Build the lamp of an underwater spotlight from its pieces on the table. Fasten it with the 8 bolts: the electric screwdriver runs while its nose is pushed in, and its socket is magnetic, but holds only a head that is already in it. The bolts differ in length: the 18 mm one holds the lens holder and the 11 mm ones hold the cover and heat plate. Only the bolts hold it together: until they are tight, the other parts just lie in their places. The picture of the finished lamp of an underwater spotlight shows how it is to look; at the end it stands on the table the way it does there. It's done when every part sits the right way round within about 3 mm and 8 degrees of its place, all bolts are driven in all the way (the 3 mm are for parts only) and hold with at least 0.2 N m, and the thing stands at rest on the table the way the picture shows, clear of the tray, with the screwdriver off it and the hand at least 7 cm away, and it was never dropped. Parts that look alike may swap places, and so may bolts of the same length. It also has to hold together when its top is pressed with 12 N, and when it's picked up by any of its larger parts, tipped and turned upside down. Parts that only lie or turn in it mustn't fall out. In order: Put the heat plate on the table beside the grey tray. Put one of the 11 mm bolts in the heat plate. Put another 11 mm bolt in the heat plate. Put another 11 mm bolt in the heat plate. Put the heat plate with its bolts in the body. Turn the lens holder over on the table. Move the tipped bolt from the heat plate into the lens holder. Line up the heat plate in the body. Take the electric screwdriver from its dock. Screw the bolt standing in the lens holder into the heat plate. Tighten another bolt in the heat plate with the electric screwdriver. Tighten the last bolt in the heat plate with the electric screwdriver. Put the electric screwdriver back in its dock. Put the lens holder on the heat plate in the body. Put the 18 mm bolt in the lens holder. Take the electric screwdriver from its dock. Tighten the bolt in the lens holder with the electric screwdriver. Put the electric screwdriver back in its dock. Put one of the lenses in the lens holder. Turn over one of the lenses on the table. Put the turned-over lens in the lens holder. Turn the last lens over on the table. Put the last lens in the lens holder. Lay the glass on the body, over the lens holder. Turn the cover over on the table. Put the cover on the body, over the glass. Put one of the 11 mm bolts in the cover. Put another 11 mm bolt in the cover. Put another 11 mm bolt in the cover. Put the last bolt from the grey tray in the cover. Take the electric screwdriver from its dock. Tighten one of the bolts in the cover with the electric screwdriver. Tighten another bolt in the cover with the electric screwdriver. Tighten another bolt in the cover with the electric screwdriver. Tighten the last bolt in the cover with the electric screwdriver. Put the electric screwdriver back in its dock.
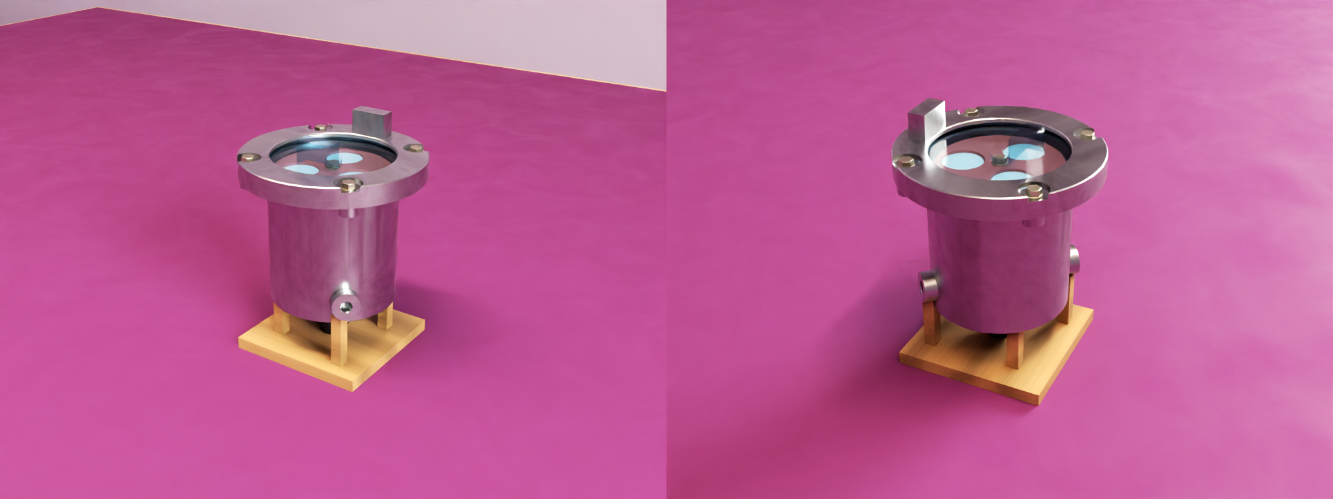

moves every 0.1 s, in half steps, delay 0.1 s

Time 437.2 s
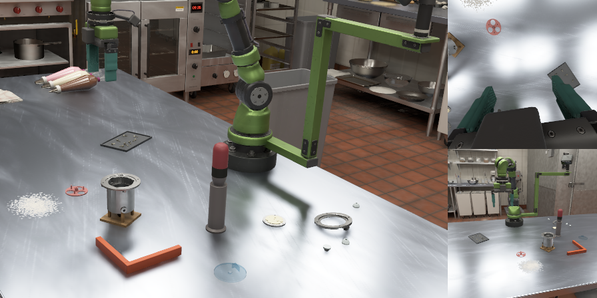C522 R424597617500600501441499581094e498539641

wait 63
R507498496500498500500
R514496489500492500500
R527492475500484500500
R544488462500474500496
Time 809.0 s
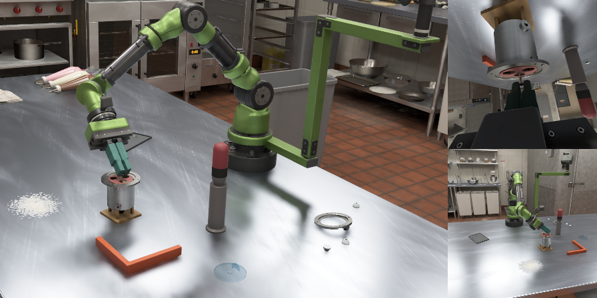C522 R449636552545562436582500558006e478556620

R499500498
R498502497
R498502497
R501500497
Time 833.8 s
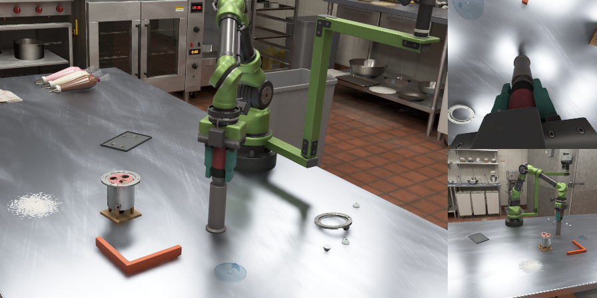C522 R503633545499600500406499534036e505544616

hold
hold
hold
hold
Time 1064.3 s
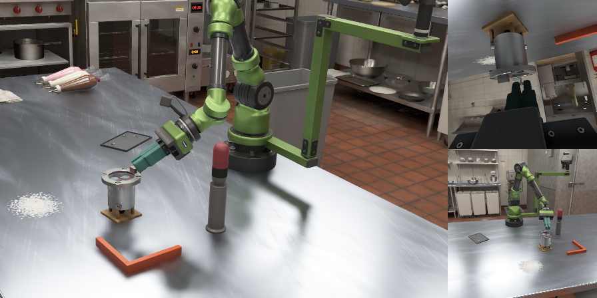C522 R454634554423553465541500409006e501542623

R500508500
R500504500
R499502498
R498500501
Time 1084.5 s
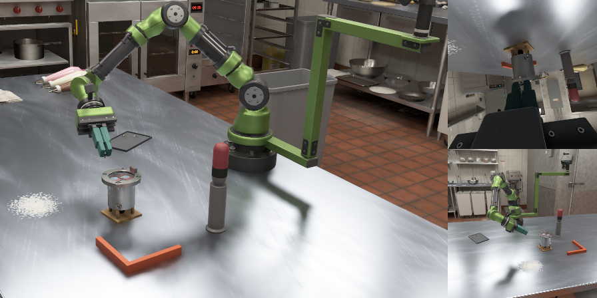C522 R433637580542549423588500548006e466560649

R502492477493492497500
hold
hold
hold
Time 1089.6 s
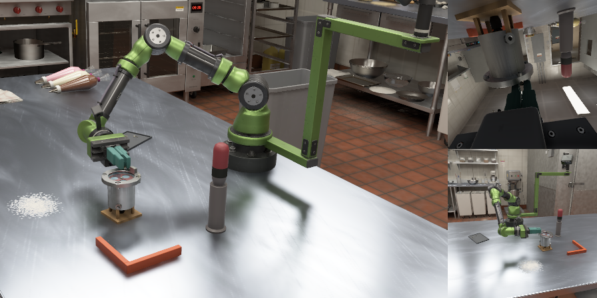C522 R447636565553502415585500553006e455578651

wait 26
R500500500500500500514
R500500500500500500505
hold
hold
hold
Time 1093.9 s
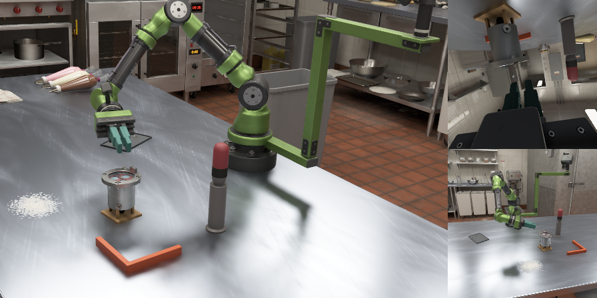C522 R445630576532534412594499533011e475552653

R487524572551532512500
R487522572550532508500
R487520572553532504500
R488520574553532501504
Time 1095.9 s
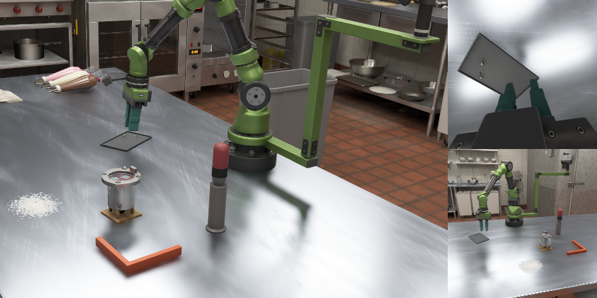C522 R435650668489599495539500408026e494540650

R491526570499536506500
R495526551500526504500
R498522527499514503500
R499516510501506502500
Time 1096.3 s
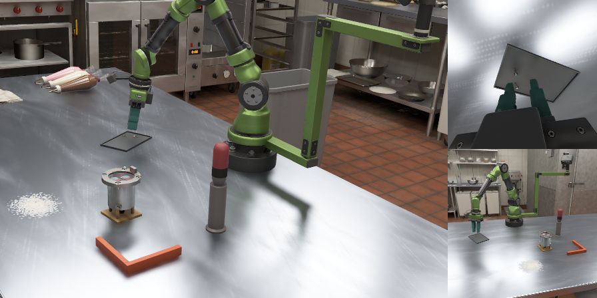C522 R433656684484599498512500401026e488543656

R501508502
R500502500
hold
hold
hold
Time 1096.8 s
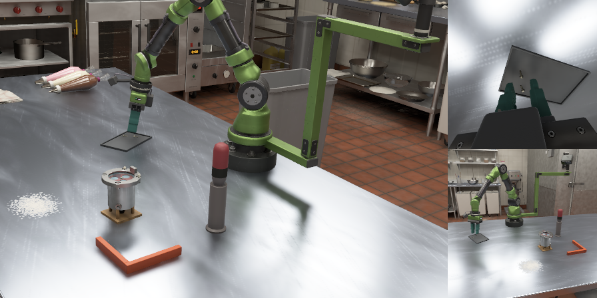C522 R433658686483599499509500400026e487544657

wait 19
R500500500500500500494
R498504501
R497510502500498500485
R496518500
R496522500500498500500
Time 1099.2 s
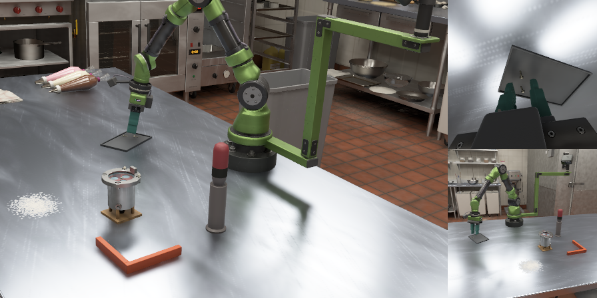C522 R433659686483599498510500401022e486545658

R497518502
R498514501500498500500
R499510498
R500506500
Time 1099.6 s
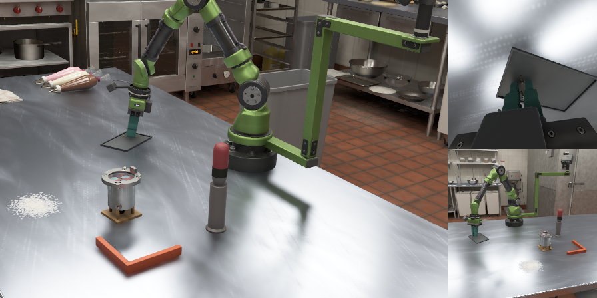C522 R432663686483599498512500401011e483547659

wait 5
R500502500500500500489
hold
hold
hold
hold
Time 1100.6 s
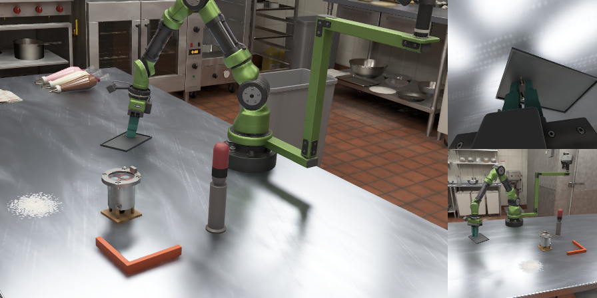C522 R432664686483599498512500401011e482547659

hold
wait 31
R500498500
R500492500
R498482497500494500500
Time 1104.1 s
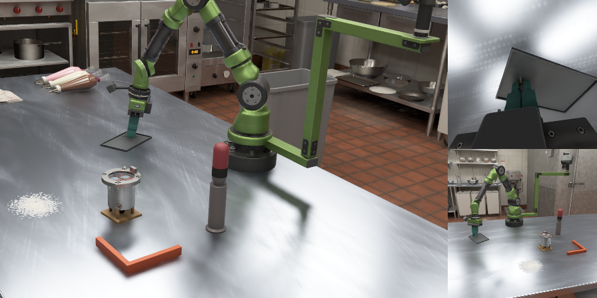C522 R432663686483599498512500401006e483547659

R496474491500486500500
R494474480500474500500
R492478469501460497500
R490482462501446497500
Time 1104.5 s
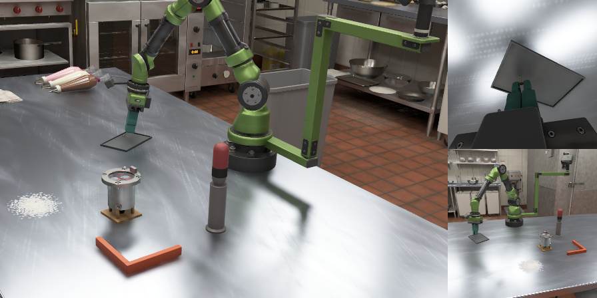C522 R431658683484599496526500404006e486545658

R490488454501438497500
R489492453502436496500
R489492453502436496500
R491492453501436497500
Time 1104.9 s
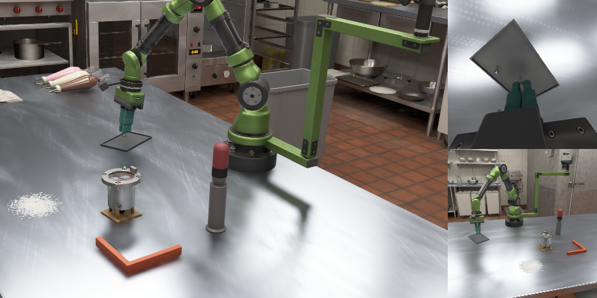C522 R429656673490599491568500426006e486544657

R492492455502436499500
R494494457502436499500
R495492456503436498500
R497492454503436498500
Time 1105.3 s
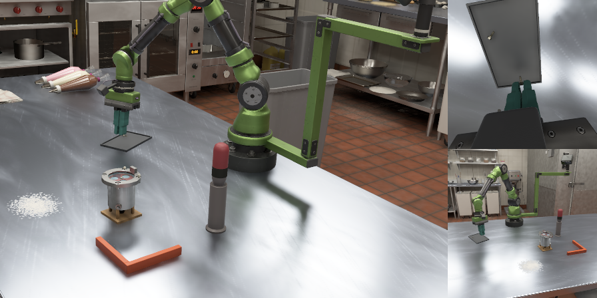C522 R427654663496599489595500467006e486544656

R499492453503434501500e502500499
R501492454503434501500
R502492456503436501500
R500494455503436501500
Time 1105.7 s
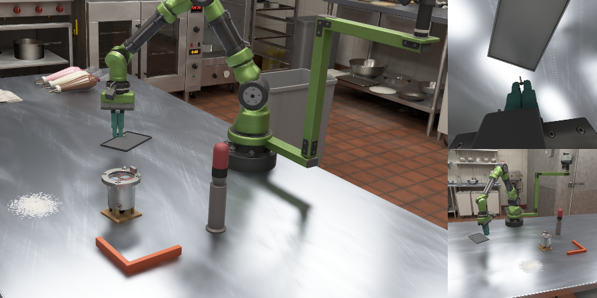C522 R428652652502600492598500517006e486544655

R501494457503436501500
R504492455503436501500
R503490453502436503500
R503492453502436503500
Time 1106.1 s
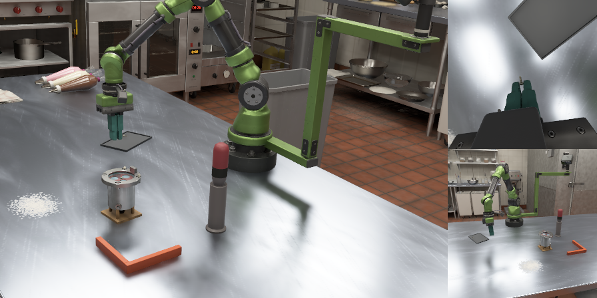C522 R428650641504600496574500567006e486544652

R506492453502436503500
R506492453502436503500
R507492455501436502500
R507492455501436502500
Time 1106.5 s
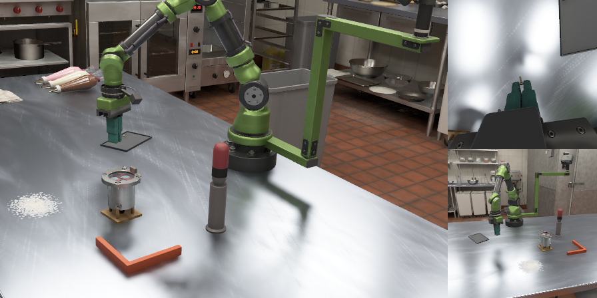C522 R429649632503600499539500592006e487544650

R509492454500436504500
R511492455501436502500e503498501
R514492455502436499500
R515494460501438494500
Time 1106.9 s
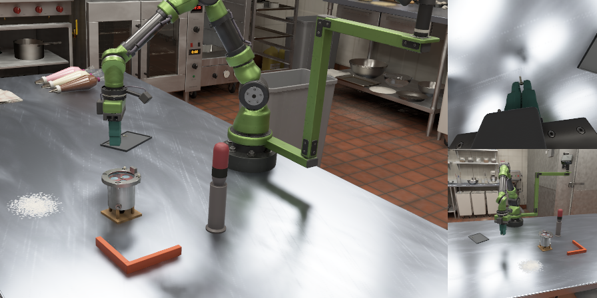C522 R432647622502600501490499599006e487543648

R517494460503438491500
R518494462507438488500
R518494462507438486500
R519494464511440484500
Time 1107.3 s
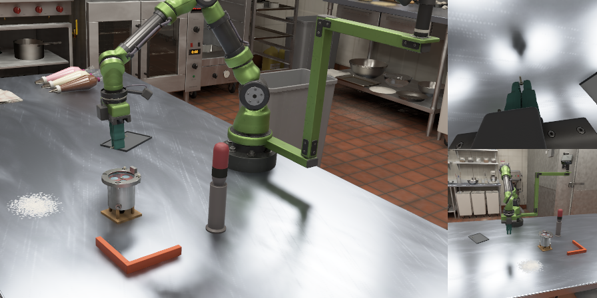C522 R435645614507599507445498583006e485545646

R521494465513440487500
R520494468514440489500
R520492468517440489500
R520492468519440493500
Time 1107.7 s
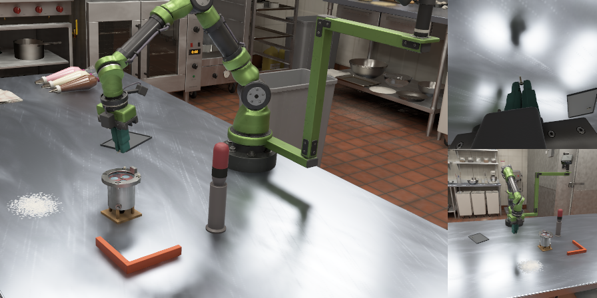C522 R440644605511596524410499544006e481548639

R517492468518440495500
R517492468517438496500
R520492468518438498500
R520490468519440500500e510502472
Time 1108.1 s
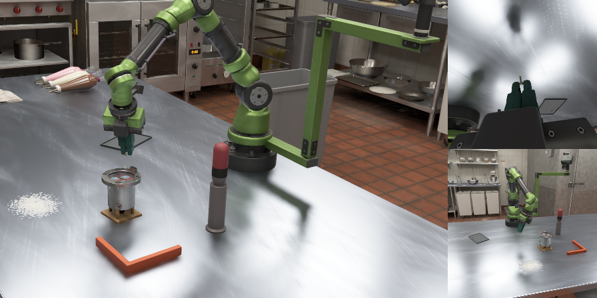C522 R444642599500593538400498504006e481549633

R518490469518440503500
R516490469518440505500
R516490466519440507500
R518490465518440510500
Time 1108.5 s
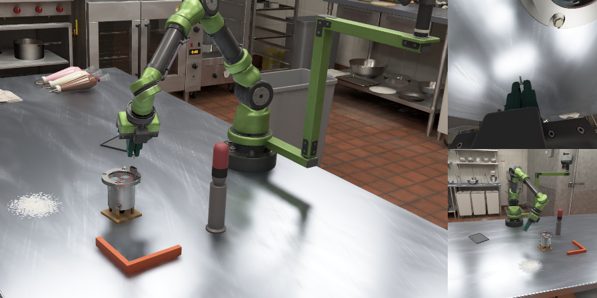C522 R448640592477586546409499458006e485549626

R519490464515440512500
R519490464513440513500
R522490464511440514500
R525490465510440515500
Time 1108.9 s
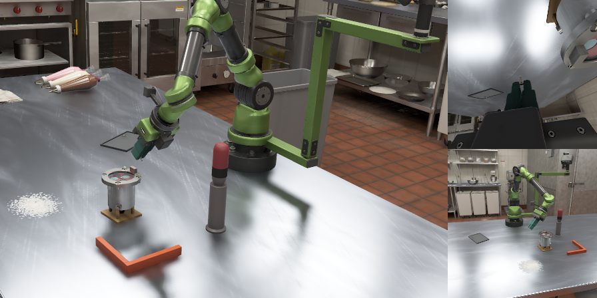C522 R452637583449577539438499422006e492546622

R526488462508440516500e529484505
R527488461506440517500
R527490461505440518500
R529488460502438518500
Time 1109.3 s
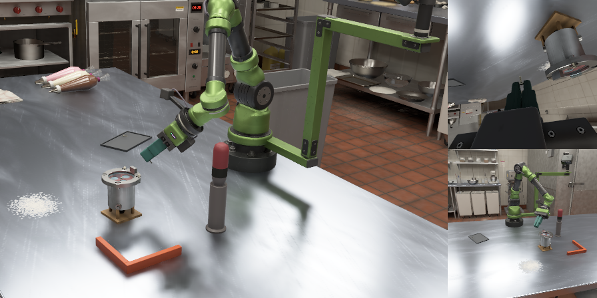C522 R458635575427567514480498402006e499543623

R530488462502440518500
R531490466499446517500
R528492470497452514500
R521494477498464511500
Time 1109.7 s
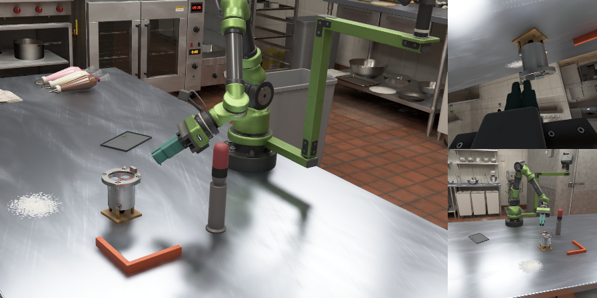C522 R465633567420557480524499403006e506539626

R514496484498476508500
R507498493499488503500
R502500499500496500500
hold
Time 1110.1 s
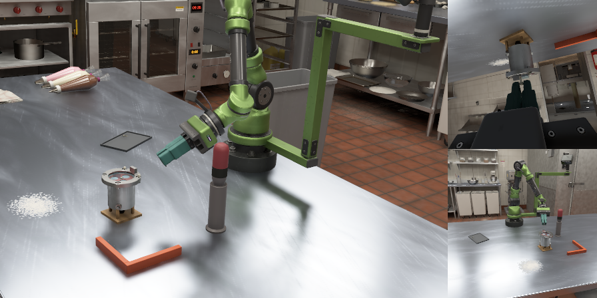C522 R468632564422553467539500408006e508538628

hold
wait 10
R499500498
R483500485
R463500469
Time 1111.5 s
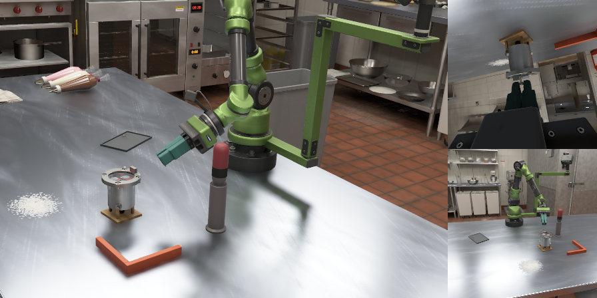C522 R467632564422553467539500408006e508538628

R449500457e461518480
R437500450
R435500447
R437502450
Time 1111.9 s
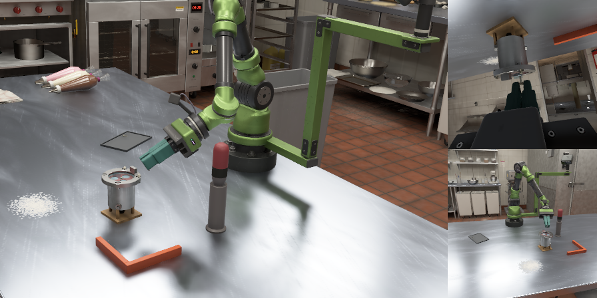C522 R457632555422553467539500408006e501542624

R446506456
R457510466
R475512480
R491514494
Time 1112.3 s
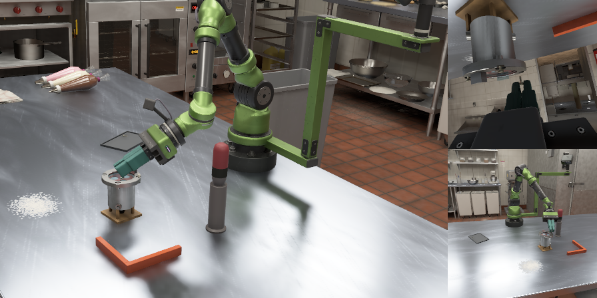C522 R444633545422553467539500408006e494547619

R497512499
R499508498
R499502498
R498500501
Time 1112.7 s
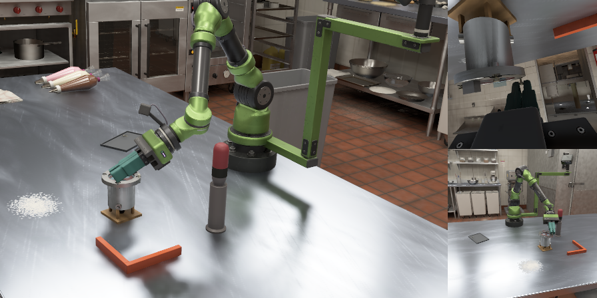C522 R443636544422553467539500408006e492549617

R497500502
R497500502
R497500499
R499502498
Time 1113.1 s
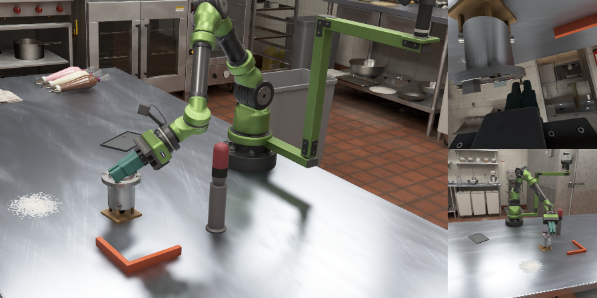C522 R443636545422553466539500408006e492549617

R501500497499500506500
R500500500496500512500
R501500502495500515500
R501500502494500516500
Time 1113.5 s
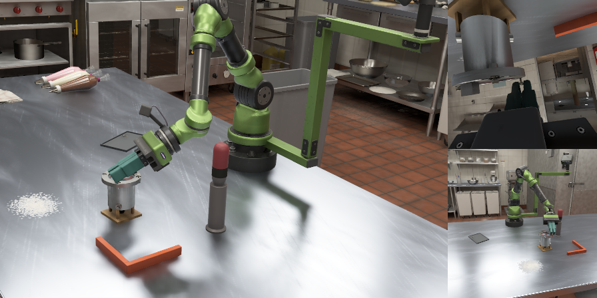C522 R443635544420549466539500408006e492550616

R501500502493500514500
R501502502494502513500
R501500502494502513500
R501502502496500512500
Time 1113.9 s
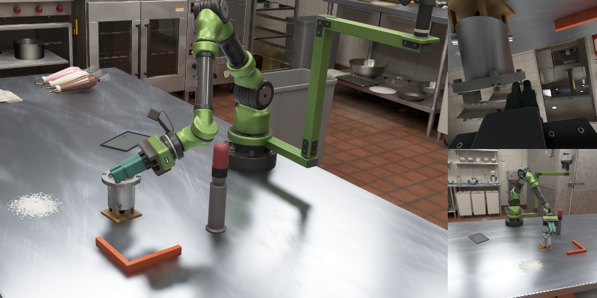C522 R443635545414537464539500408006e493552611

R501500502497500514500
R501500502495500515500e496514483
R501500502494500513500
R500500500494500513500
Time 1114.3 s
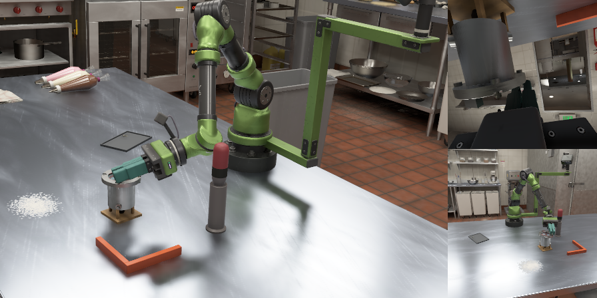C522 R444635545412528462539500408006e493554608

R501500502494500513500
R501502502494500513500
R503502501496502512500
R503500501497502509500
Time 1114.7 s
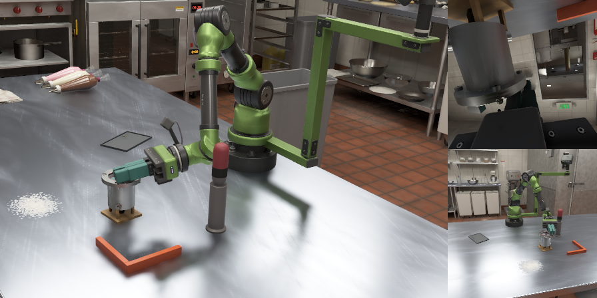C522 R444635545410517461540500408006e494557604

Re511504488
hold
hold
hold
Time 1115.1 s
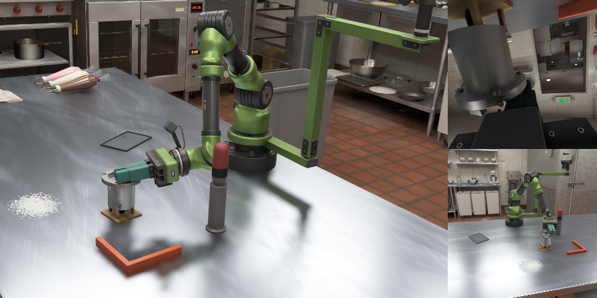C522 R445635545409512461539500408006e495558601

hold
hold
hold
hold
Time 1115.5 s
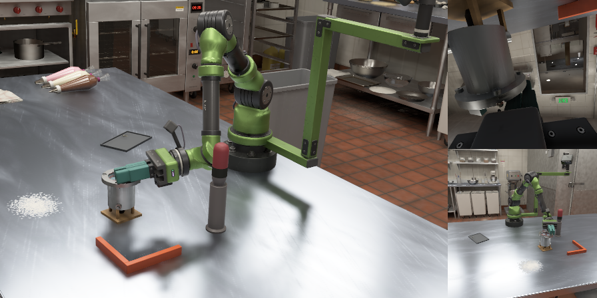C522 R445635545409513461539500408006e495558601

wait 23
R500500500500500500514
R500500500500500500505
hold
hold
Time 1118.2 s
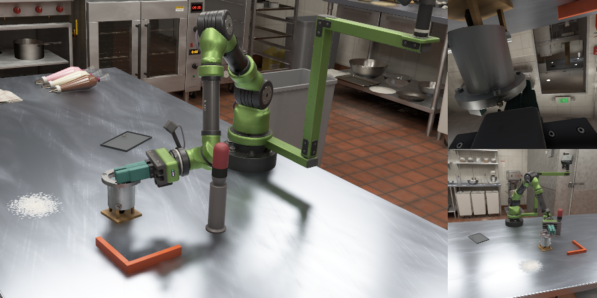C522 R445635545409513461539500408010e495558601

hold
R500496500
R499490503e511492502
R499478506e521480510
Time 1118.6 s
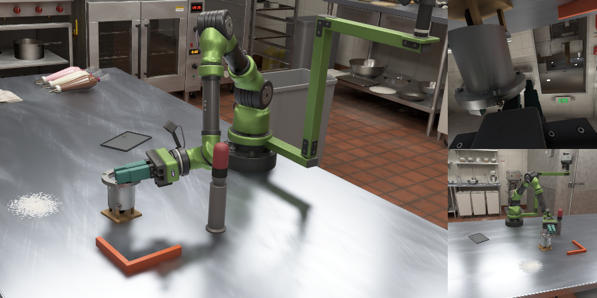C522 R445635545409513461539500408011e496558601

R498466508501500497500
R495466529505500492500
R490470551506502487500
R487482572508502478500
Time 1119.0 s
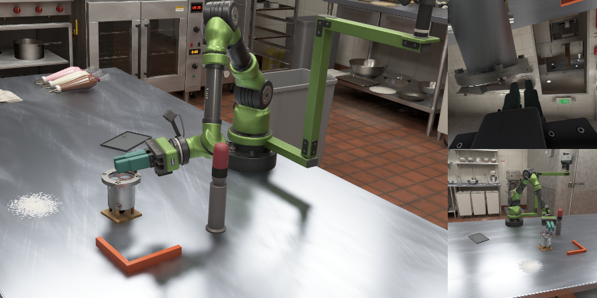C522 R444628550409517462539500408011e499549611

R483494592510504475505
R481500600512504474500
R482504602510504472500
R482506602511504469500
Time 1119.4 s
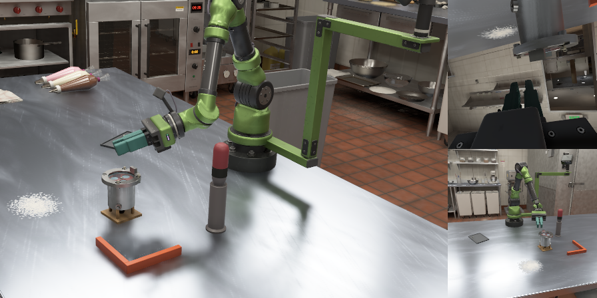C522 R440627567413534465537500407011e503541625

R482508602511504469503
R485514602510504472500
R488520600510502472500
R489522597510502472500
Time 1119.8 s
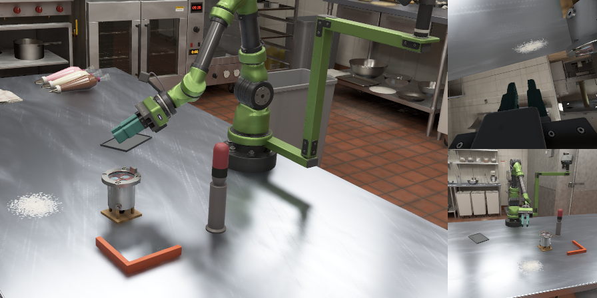C522 R437629590422555471534500406019e513535641

R490522595509504473507
R488522593509504473500
R486522592509502473500
R487520591510502475500
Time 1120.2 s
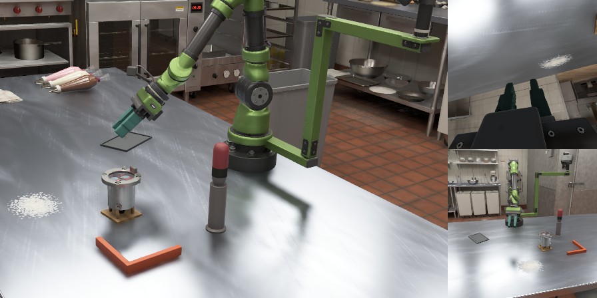C522 R434633611435572478532499405026e518534646

R488518589508502476500
R489518590507504474500
R490520595509504473500
R491522596509504473500
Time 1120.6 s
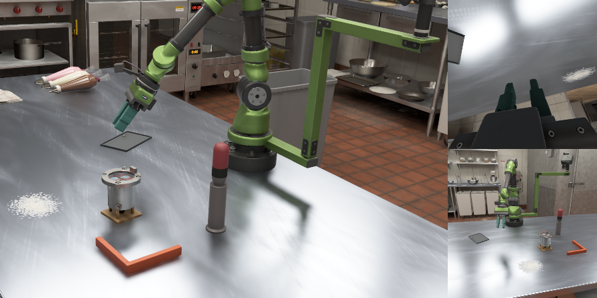C522 R431637631450585484530499405026e515534648

R491524594507504474500
R491526594509502473500e447512517
R491526594509502473500
R490530592507504474500
